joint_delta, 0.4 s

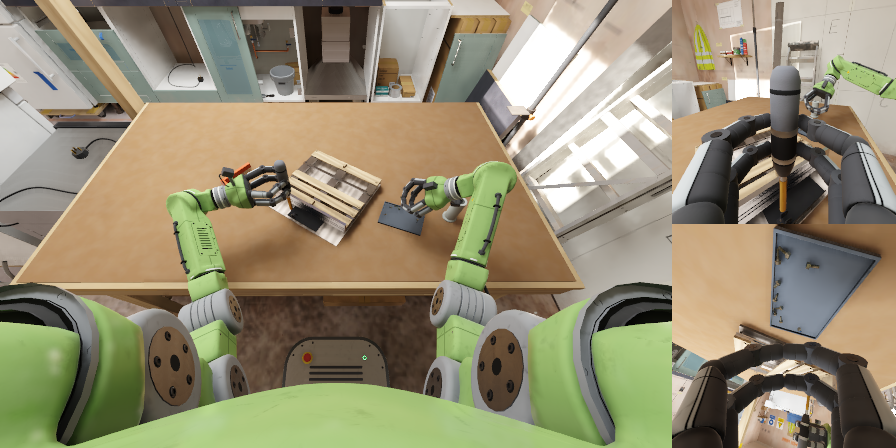R joints 23 -10 64 58 86 -127 -139, 559 -222 849, 34 56 -76, -94 20 -27, 0, tips 18 -6 129, 18 5 129, -18 7 130, -18 -7 130. L joints 26 -9 56 53 130 -118 49, 550 151 946, 35 -94 -2, -94 -35 -1, 23, tips 18 20 145, 18 -19 146, -18 -19 146, -18 20 146. Torso joints 608. Base. Head 0 58. Camera 102 0 1440, 53 0 -85, 0 -100 0

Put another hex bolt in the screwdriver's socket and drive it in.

R577480469466715589485500t500506496i500490494m500489493r500511493 L411424554596401647502485t500470484i501543474m501542475r501456472 B500500500
